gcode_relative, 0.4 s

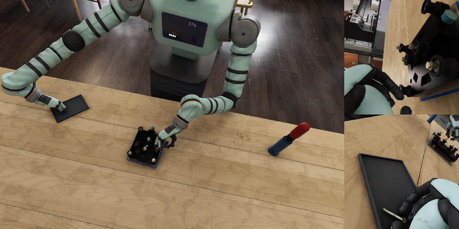R 505 -446 761, -13 0 -99, -2 100 0, 6, tips 15 26 90, 15 53 92, 5 36 62. L 545 84 819, 47 20 -86, -63 76 -17, 5, tips 14 -27 90, 15 -53 91, 5 -36 62. Base. Camera 846 158 1554, -53 -12 -84, -32 94 7

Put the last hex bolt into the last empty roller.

T1 G91 G1 X-0.5 Y0.5 Z-1.3 A0.0 B0.0 C0.0 S2.5
T1 M100 (thumb) -0.1 2.0 -0.1
T1 M100 (index) 0.1 -2.4 -0.4
